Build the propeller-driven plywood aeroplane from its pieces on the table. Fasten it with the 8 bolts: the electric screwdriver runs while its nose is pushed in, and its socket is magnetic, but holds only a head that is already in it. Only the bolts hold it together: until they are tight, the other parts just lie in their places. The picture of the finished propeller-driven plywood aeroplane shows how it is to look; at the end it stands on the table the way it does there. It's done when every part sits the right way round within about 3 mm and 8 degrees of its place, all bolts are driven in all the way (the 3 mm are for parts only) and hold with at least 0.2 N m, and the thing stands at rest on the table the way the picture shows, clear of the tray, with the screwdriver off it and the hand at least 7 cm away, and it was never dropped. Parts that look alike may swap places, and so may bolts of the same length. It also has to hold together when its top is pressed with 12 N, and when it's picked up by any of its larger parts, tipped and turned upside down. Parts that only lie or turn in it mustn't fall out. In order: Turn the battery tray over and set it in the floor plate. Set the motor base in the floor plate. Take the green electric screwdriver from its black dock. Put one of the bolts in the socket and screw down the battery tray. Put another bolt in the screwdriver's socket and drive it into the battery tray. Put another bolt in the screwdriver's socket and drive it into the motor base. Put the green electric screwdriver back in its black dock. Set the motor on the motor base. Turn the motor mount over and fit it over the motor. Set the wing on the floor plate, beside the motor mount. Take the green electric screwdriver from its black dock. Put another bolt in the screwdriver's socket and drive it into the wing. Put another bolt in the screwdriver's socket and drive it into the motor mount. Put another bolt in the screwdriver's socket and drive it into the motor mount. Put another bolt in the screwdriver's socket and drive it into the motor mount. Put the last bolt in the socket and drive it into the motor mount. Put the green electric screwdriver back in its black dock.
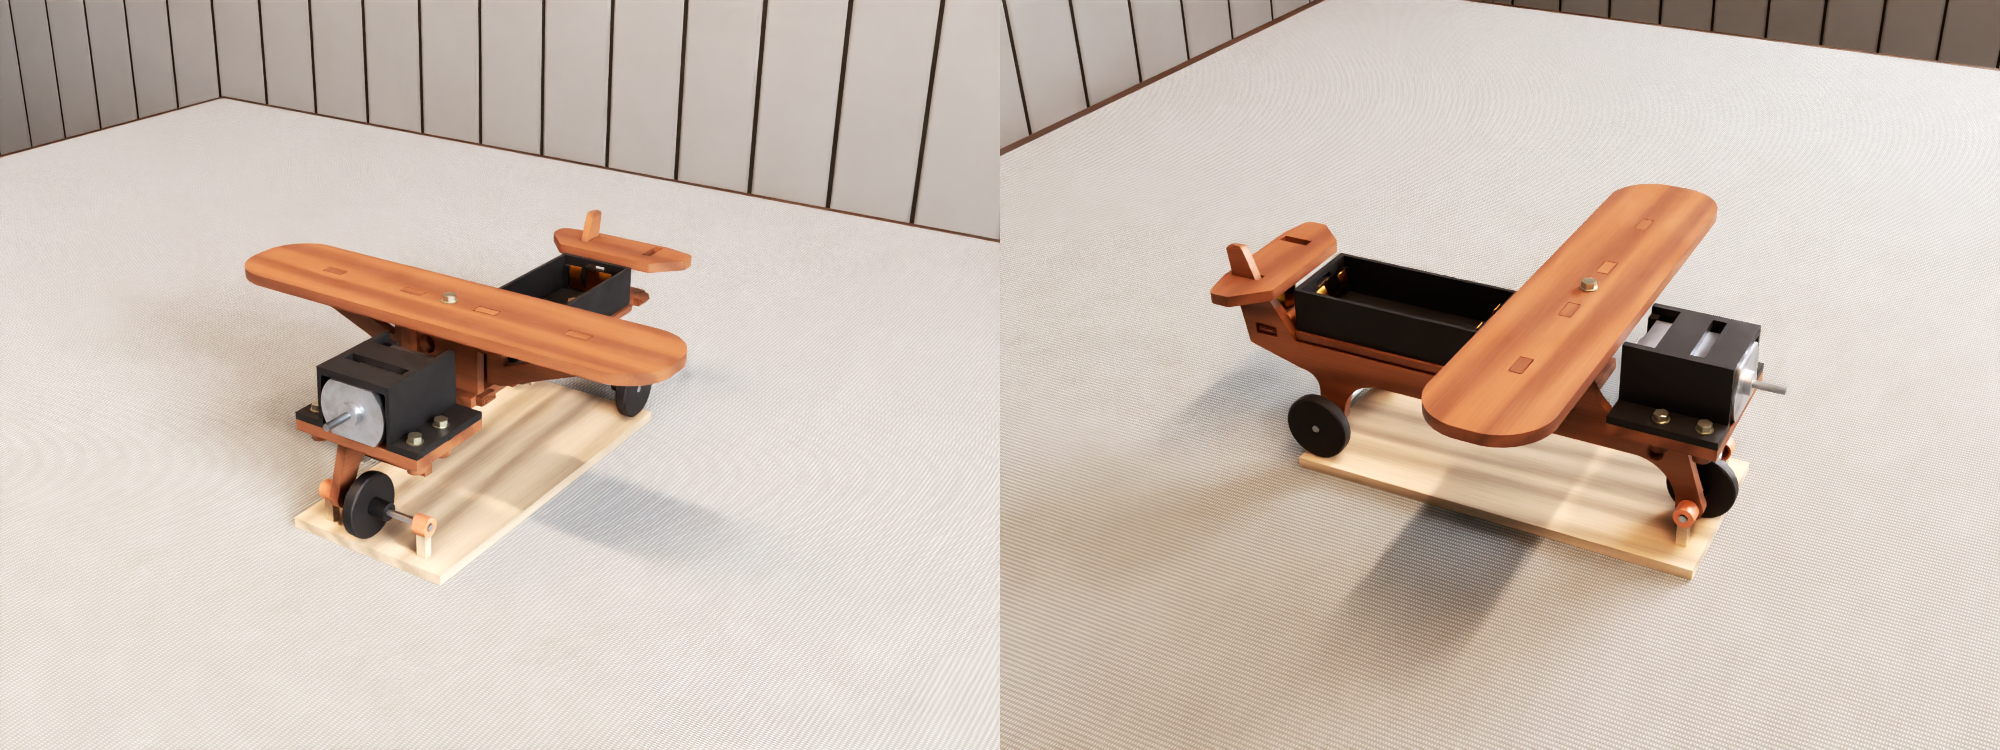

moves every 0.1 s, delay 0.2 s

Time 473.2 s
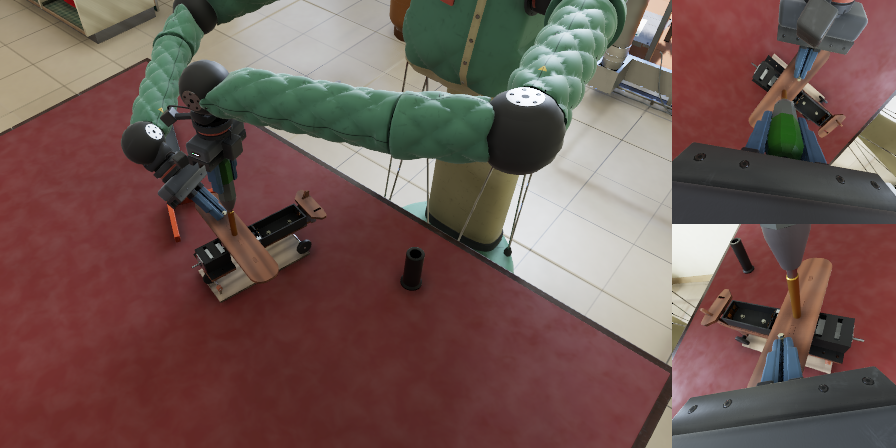C548 R443730467568564464455498411003e415688612 L450695455502600501549498587034e568625414

L501483500
R502499501 L501478501
R502497501 L501476503
R501494501 L500476509
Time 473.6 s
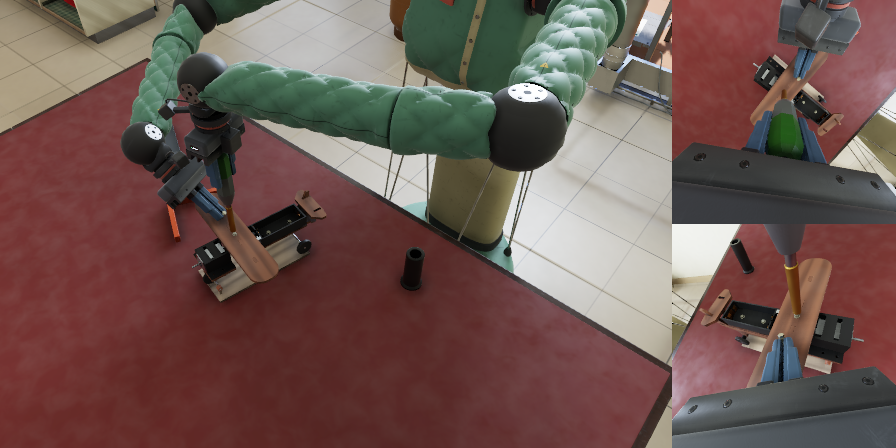C548 R443730467568564464455498411003e415688612 L450691455501600501549499587034e568623414

R501489501 L498480519
R502487503499500498500 L496487529
R501488511497500495500 L493492538e475498515
R499492520495501491500 L492495543
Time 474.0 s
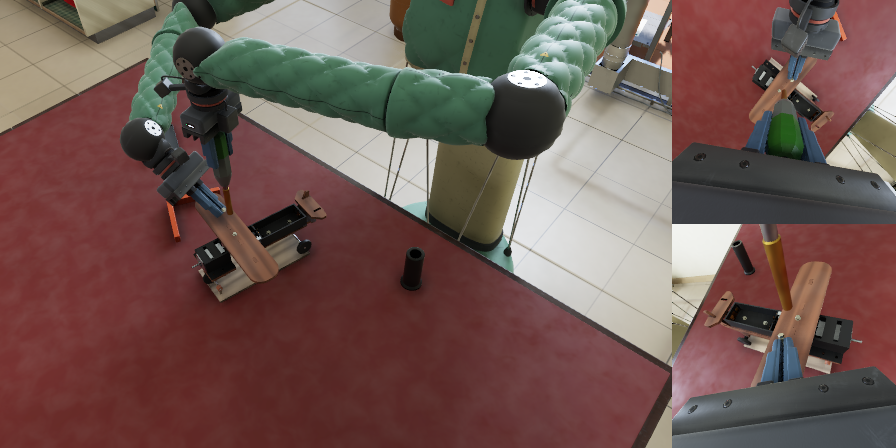C548 R443727467568564464455498411003e414687613 L449683461501600501549499587034e567619415

R497496528493502487500 L492495545
R497499534491502483500 L493495544
R497501538491502482500 L493496542
R497502538491501483500 L493498538
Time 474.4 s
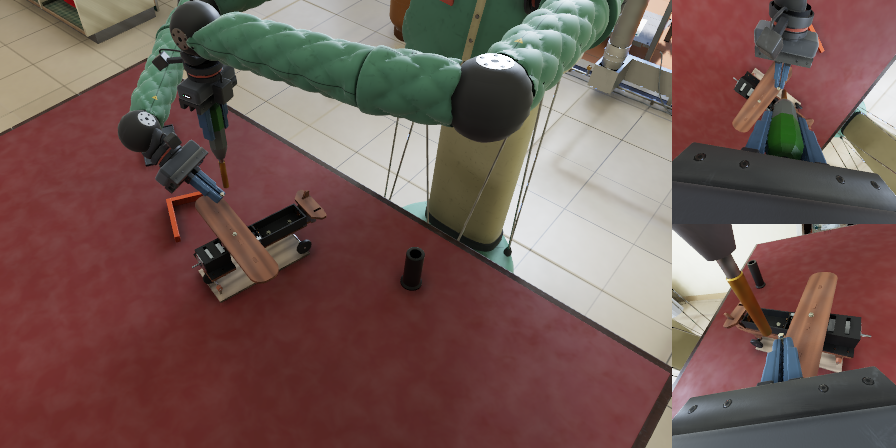C548 R442725477576549458453498412003e416689623 L445682480501600501549499587034e557617421

R497501535492501485500 L495500529
R498501530493501487500 L498502519
R500500521495501490500 L501503509
R501500513497500494500e503505505 L502502504
